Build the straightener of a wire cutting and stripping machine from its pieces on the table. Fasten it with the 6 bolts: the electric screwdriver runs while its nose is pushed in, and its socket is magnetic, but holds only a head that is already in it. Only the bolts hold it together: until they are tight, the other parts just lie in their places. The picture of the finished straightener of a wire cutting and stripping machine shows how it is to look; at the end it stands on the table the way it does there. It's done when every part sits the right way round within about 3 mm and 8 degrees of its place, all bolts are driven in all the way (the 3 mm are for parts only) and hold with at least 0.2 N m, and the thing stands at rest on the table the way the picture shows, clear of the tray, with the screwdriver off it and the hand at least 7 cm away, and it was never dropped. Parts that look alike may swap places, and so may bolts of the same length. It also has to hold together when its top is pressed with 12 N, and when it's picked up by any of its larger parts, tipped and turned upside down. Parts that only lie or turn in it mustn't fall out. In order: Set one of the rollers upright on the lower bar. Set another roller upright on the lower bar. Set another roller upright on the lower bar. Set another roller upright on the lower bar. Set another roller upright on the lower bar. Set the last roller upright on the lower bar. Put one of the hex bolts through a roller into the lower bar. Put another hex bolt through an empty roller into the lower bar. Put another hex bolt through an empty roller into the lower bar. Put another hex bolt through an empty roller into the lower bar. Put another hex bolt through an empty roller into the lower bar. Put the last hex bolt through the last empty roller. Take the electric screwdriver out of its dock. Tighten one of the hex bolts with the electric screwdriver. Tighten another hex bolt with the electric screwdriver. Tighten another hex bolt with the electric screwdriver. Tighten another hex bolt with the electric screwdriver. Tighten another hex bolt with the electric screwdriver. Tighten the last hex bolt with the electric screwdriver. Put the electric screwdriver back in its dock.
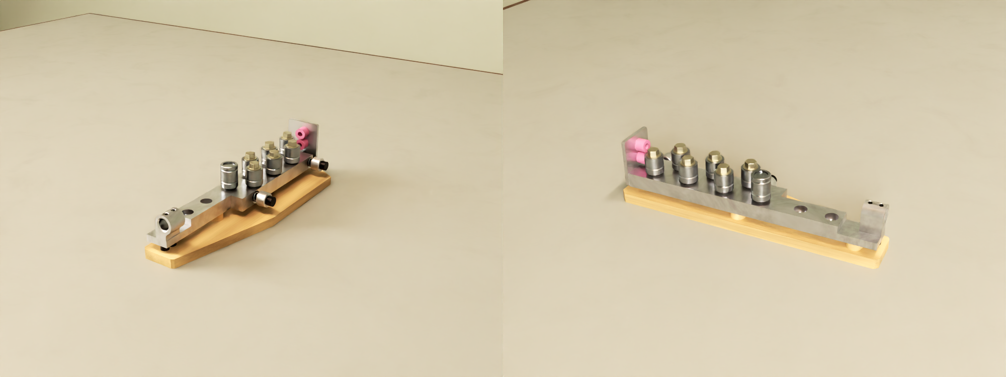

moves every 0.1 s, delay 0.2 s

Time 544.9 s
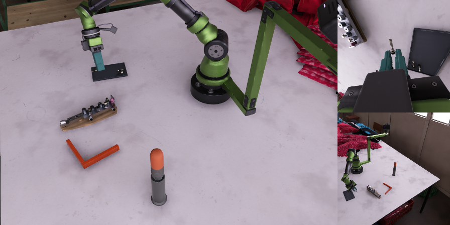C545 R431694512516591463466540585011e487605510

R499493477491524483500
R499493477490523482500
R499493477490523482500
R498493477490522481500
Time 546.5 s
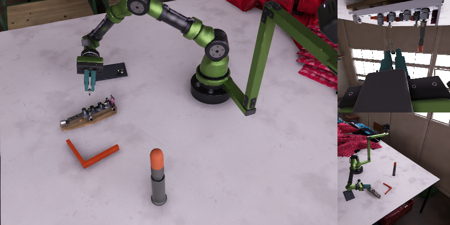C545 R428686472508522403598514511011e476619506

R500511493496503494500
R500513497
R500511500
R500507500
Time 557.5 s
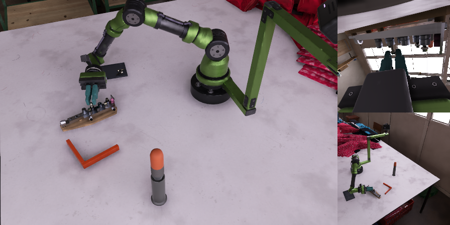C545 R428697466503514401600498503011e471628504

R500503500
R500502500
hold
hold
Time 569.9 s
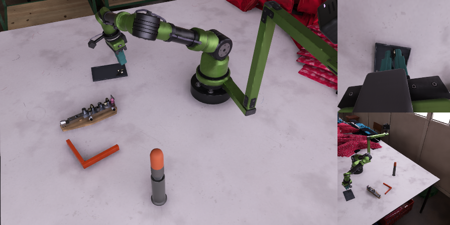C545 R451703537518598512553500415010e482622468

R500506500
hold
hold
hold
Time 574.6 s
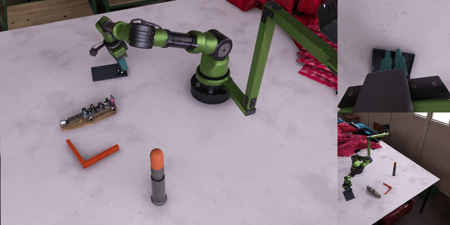C545 R451711537520597513552500415010e479629468

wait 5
R500500500500500500497
hold
hold
R500500500500500500497
hold
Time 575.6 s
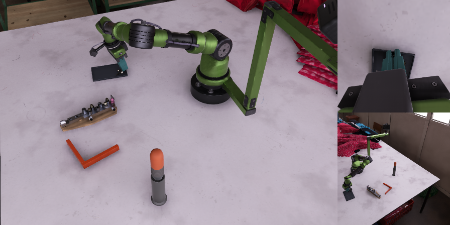C545 R451711537520597513552500415004e478629468

hold
hold
R500500500500500500507
hold
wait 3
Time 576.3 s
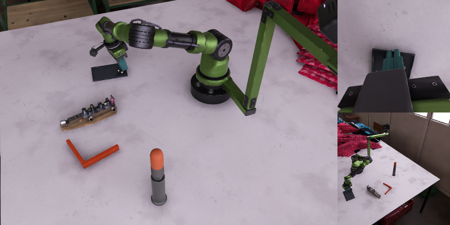C545 R451711537520597513552500415003e478629468

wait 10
R500498500
R500496500
R499493498
R499491497
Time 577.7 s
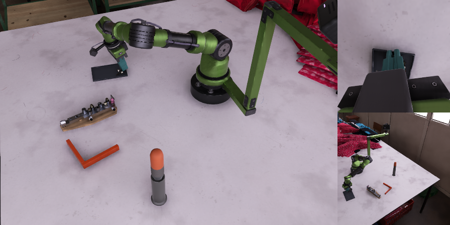C545 R451711537520597513552500415004e478629468

R499490491
R498490482
R496491471
R495492463
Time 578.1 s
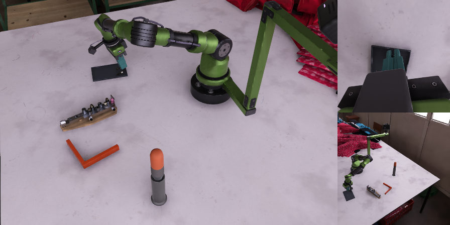C545 R451707534520597513552500415004e480627466

R494496458
R493500457
R494504463
R496508472
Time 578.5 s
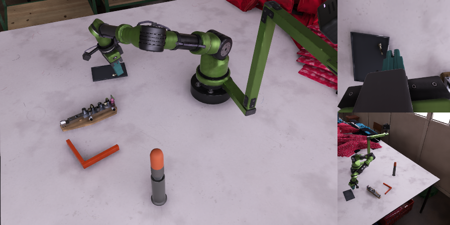C545 R448704518520597513552501415004e487626457

R498511483
R499512492
R499511498
R500508500
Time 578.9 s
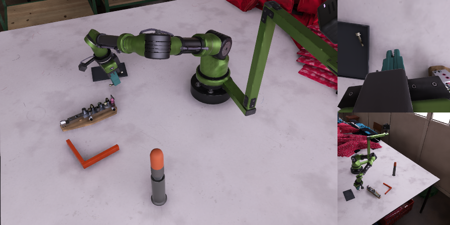C545 R446709507520597513552500415004e490629451

R500506500
R500505500
R500504500
R500502500500500500515
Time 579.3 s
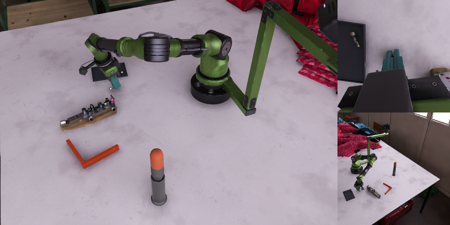C545 R446712507520597513552500415004e490630451

R500501500
hold
hold
hold
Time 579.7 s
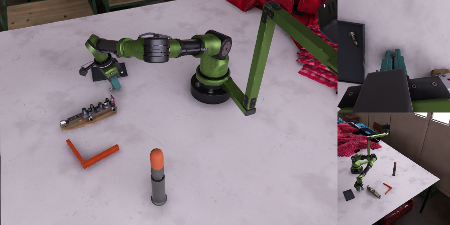C545 R446712507520597513552500415015e489631451

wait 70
R499499500
R499496500
R499492500
R498489499499500501500
R493488496497500505500
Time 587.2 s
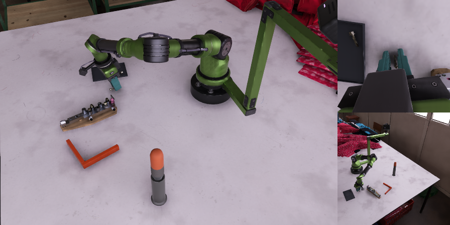C545 R446712507520597513552500415019e489631451

R488487493494500509500e506489501
R486489490493500511500
R486493489493500511500
R488499492494500509500
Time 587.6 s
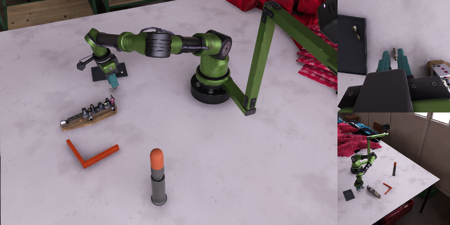C545 R443707505513599508552500415019e491627452

R493505496497500505500
R497508499499500502500
R499507499
R500504500
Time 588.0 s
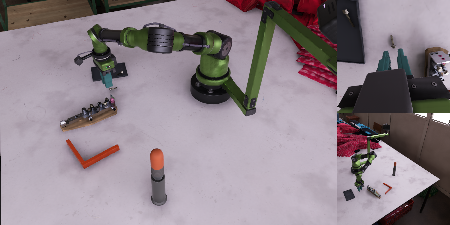C545 R438706502500600500552500414019e493624452

hold
hold
hold
hold
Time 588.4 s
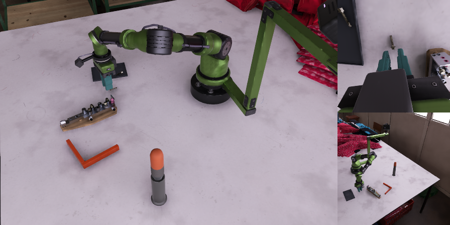C545 R438708502500600500552500415019e492625452

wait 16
R500501500
R500504500
R500507500
R500510500500501500500
R500511500
R500509500
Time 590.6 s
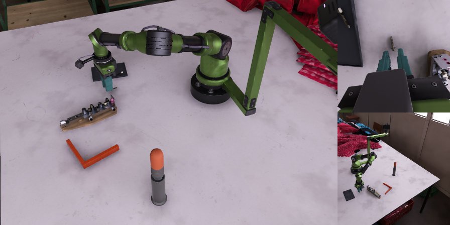C545 R438710502500600500551500414019e491627452

R500506500
hold
hold
R500500500500500500497
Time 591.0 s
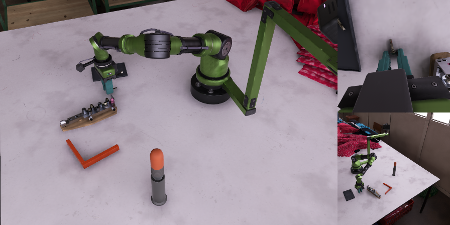C545 R438713502500600500551500414019e490628452

hold
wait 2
R500499500500500500497
hold
R500500500500500500497
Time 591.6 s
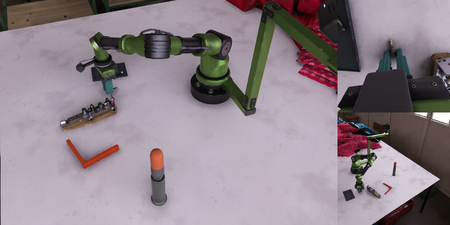C545 R438713502500600500551500414013e490628452

hold
R500500500500500500497
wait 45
R500497500
R500492500
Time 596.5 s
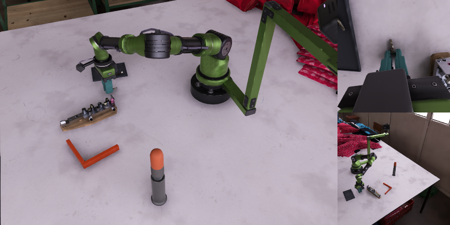C545 R438713502500600500551500414011e490628452

R499487499
R499486499500498499500
R500488498501494496500
R500490497503489493500
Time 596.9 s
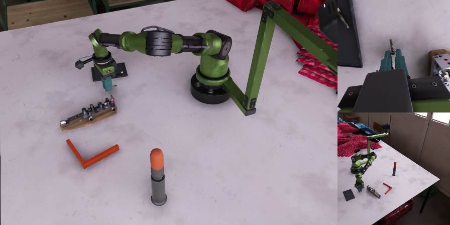C545 R438709502500600500551500414011e491626452

R500492495505484489500
R500493494506479486500
R500493493505476485500
R500492493505475483500
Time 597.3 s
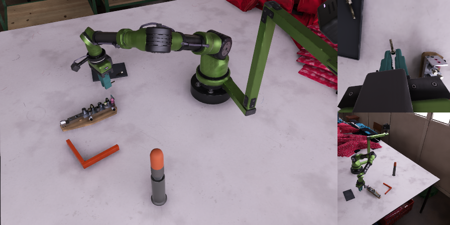C545 R437705500512599507567497426011e491624453

R500492493505474483500
R500493493504474483500
R500493493503474482500
R499493493503474482500e494511500
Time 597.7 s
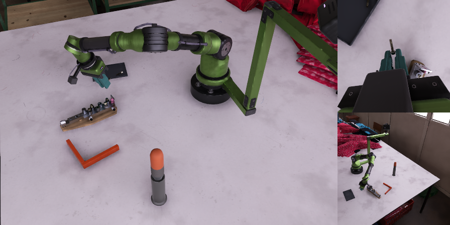C545 R437701497531592522588481456011e489625455

R499493493503474482500
R499494492503474482500
R499494493503475481500
R499494493502475481500
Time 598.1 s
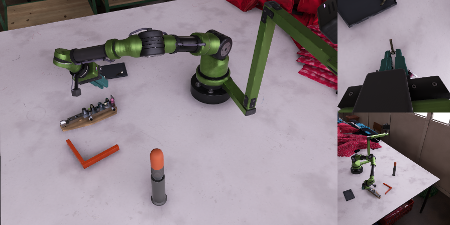C545 R437698493543579543589454495011e485630456

R499494494502475481500
R499494493502476480500
R499495492502476480500
R499496493503476480500
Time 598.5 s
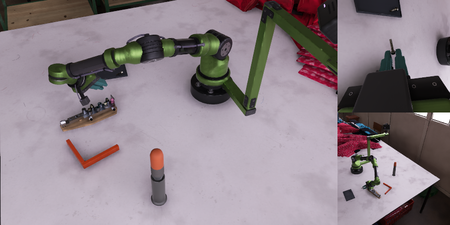C545 R436696491545566560572433520011e485633455

R499495493503476480500
R499495493503476479500
R499496493503476479500
R499496493504477479500
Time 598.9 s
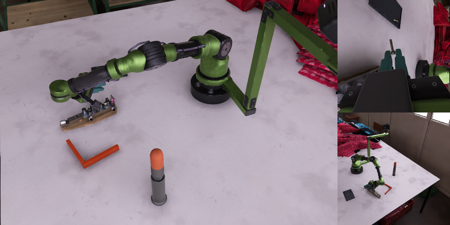C545 R436693487538551577537415538011e486637451

R499495492504477479500
R499495492505477479500
R498495493505477479500
R498496493506477479500
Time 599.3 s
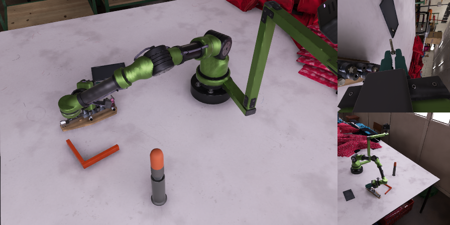C545 R435692484522537590494408539011e491637446

R498495492507478479500
R498496492507478480500
R498496492508478480500
R498496491508477480500
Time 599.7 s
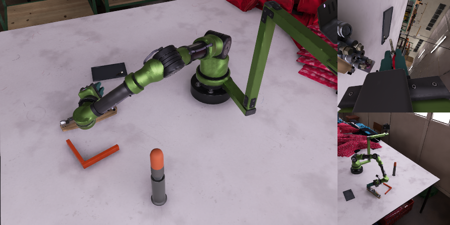C545 R434690481499525597454414522011e498635441

R498497491509478480500
R498497492510478480500
R499498492511477481500
R499498491512477482500
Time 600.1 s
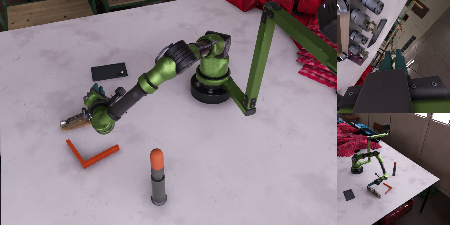C545 R433688477473517595427432491011e506629438

R499497491513478482500
R499498491513478483500
R499499491514477484500
R499499491514477485500e512484506
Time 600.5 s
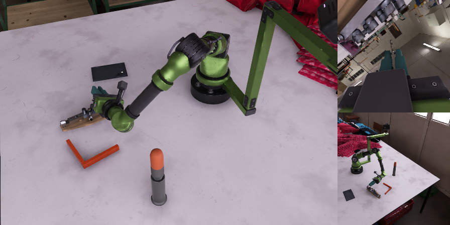C545 R433687474446513583421459455011e515623437

R499499492514479486500e505482510
R499500492512481489500e501484511
R499502494510485492500
R499506496507490494500
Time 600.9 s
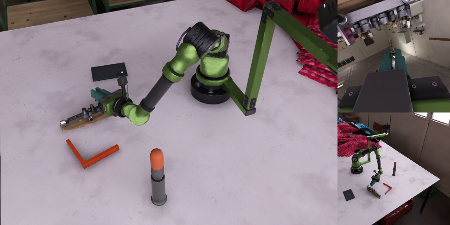C545 R432687470424513564435489425011e520616440

R499511497504494497500
R500513499
R500511500
R500507500
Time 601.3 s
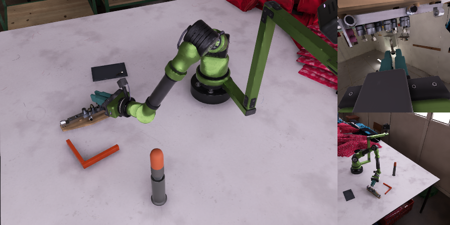C545 R432690468417513554446500416011e520615440

hold
hold
hold
hold
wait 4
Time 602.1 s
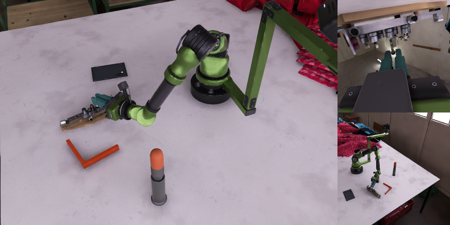C545 R432693468417513554446500416011e519618439

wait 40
R499501501
hold
R500502500
R500503499
R500503499
R500503500
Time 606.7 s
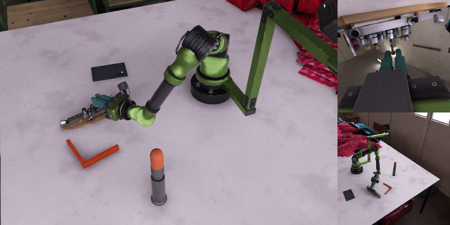C545 R432693468417513554446500416011e519618439

R500503500
R500502500
hold
hold
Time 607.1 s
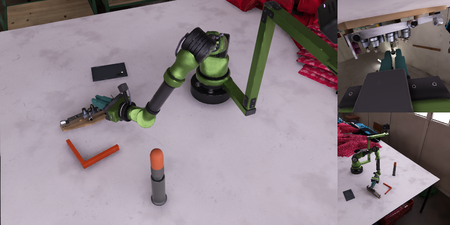C545 R432695468417513554446500416011e519619438

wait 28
R500502499
R500503499
R500505499
R499506499
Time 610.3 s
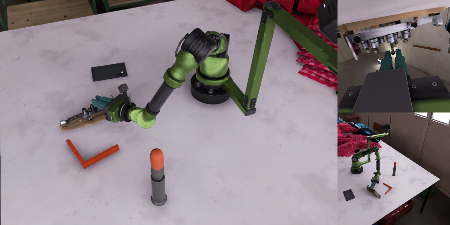C545 R432695468417513554446500416011e519620438

R499506500
R500506500
R500505500
R500503500
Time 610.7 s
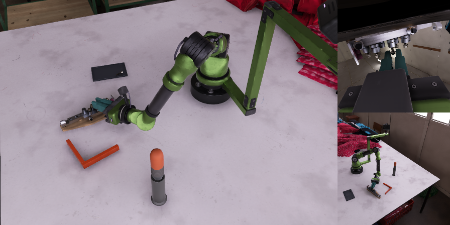C545 R432698468417513554446500416011e518622437

R500502500
hold
hold
hold
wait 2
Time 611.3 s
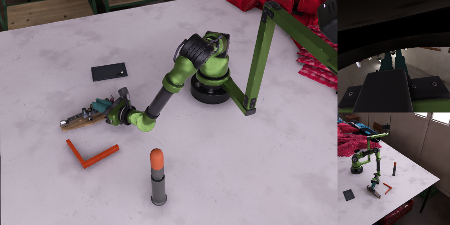C545 R431699468417513554446500416011e517623436

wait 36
R501500500
R501499500
R502499499
R502500499
hold
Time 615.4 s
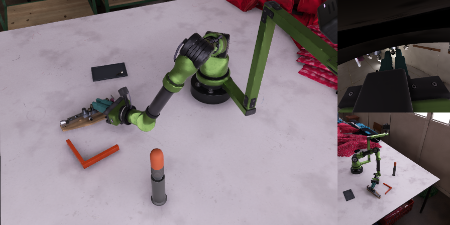C545 R432698468417513554446500416011e518623436

R500501500
R500502500
hold
hold
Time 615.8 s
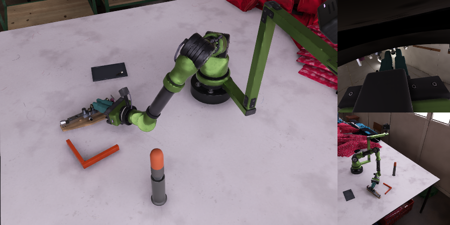C545 R432699468417513554446500416011e518623436

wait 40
R500500500
hold
R500499500
hold
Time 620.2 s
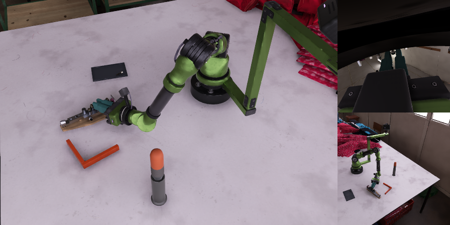C545 R432699468417513554446500416011e518623436

R499500500
R499502500
hold
R500502500
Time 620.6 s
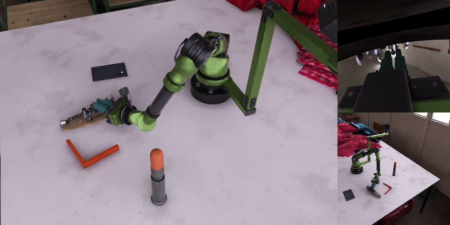C545 R432698468417513554446500416011e518623436

hold
hold
hold
hold
hold
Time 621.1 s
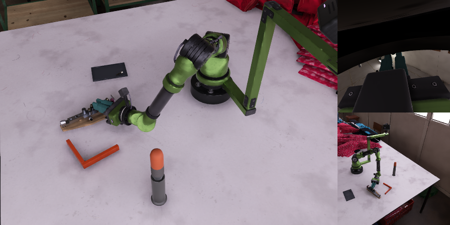C545 R432699468417513554446500416011e518623436

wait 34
R500501499500500500504
hold
hold
hold
hold
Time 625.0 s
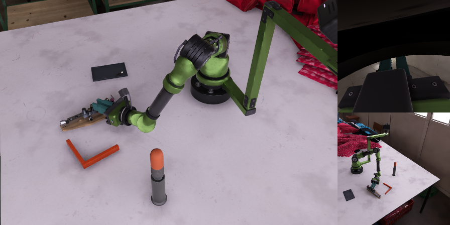C545 R432699467417513554446500416015e518624436

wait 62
R501499500
R502497500
R502494499
R504489498
R506486498500502499500
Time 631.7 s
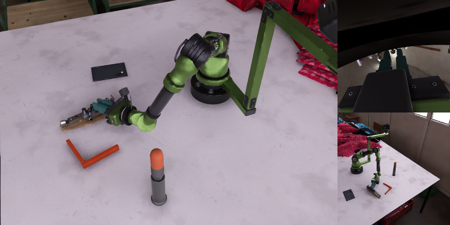C545 R432698467417513554446500416015e518623436

R505486503498505497500
R503489510496509494500
R502493519494514491500
R503496526491519490504
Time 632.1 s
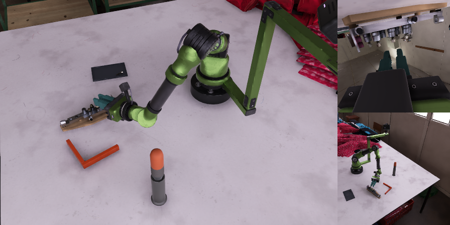C545 R435692469422518559440500420015e520615441

R505497530488522489500
R507497532487524489500
R507498532486525490500
R507500531485525491500
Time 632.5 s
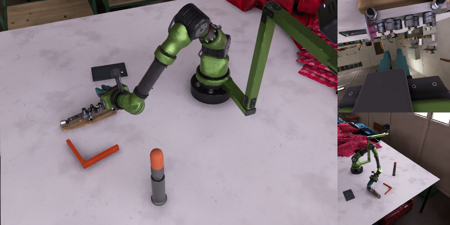C545 R436691479444537574421500439017e515608449

R506501529484524493500
R506502529483524495500
R508503528483525496500
R510503527483525497500
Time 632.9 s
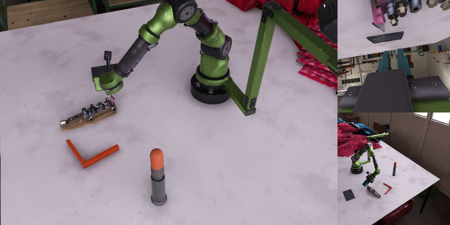C545 R440691492478560577404500472019e507602461

R509504527482524499500
R508505527482524501500
R507506526483524503500
R506507525483524504500
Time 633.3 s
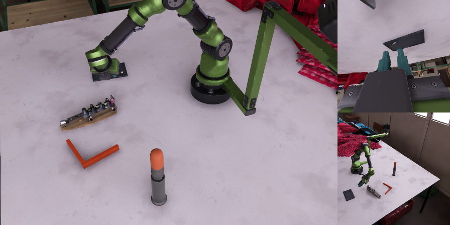C545 R444692504506580560400500510019e502599474

R505508525484524505500
R505508526484524507500
R506508526485525509500
R506508525486525510500
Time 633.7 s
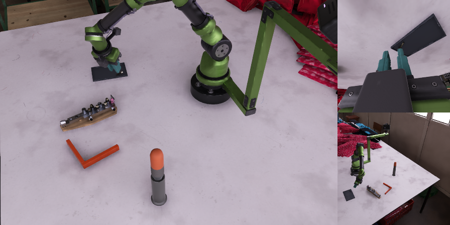C545 R446696515517592534411500545019e499596486

R507510524487523511500
R506510523489521511500
R505510518491518509500
R503510512494513507500
